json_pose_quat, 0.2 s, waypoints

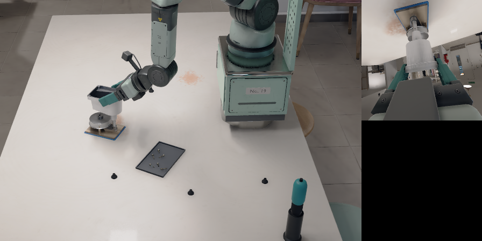R 460 89 145, 76 -33 -56, 41 91 1, 74. Camera 282 1589 1091, -3 -82 -57, -100 4 -1
{"arm": {"position": [0.460, 0.089, 0.145], "rotation": [0.460, 0.186, 0.863, -0.093], "gripper": 0.074}}

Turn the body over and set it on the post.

{"arm": {"position": [0.459, 0.088, 0.139], "rotation": [0.458, 0.185, 0.864, -0.096], "gripper": 0.064}}
